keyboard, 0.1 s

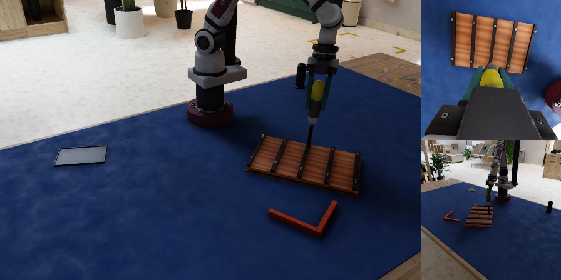R 308 481 968, -7 98 -20, -95 0 33, 33. Camera 653, 0 53 85, 100 -1 0

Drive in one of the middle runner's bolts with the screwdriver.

> x10
